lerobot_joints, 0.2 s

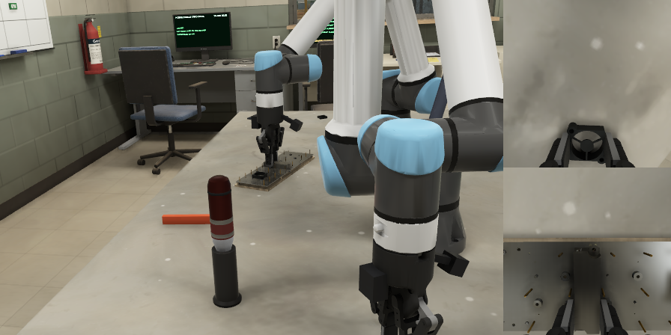R joints 34 22 113 135 90 53, 430 -5 45, 0 0 -100, 32 95 0, 23. L joints -99 2 143 145 90 -68, 142 778 26, 1 0 -100, -51 86 -1, 32. Camera 209 1367 463, 19 -93 -31, -98 -18 -5
{"right_j1.pos": 34.3, "right_j2.pos": 21.8, "right_j3.pos": 112.5, "right_j4.pos": 134.5, "right_j5.pos": 89.9, "right_j6.pos": 53.1, "right_grip.pos": 27, "left_j1.pos": -98.8, "left_j2.pos": 2.5, "left_j3.pos": 142.6, "left_j4.pos": 144.9, "left_j5.pos": 89.8, "left_j6.pos": -68.0, "left_grip.pos": 37}

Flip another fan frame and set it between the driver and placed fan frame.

{"right_j1.pos": 34.2, "right_j2.pos": 21.8, "right_j3.pos": 112.5, "right_j4.pos": 134.6, "right_j5.pos": 89.7, "right_j6.pos": 53.1, "right_grip.pos": 20, "left_j1.pos": -98.8, "left_j2.pos": 2.5, "left_j3.pos": 142.6, "left_j4.pos": 144.9, "left_j5.pos": 89.8, "left_j6.pos": -68.1, "left_grip.pos": 35}
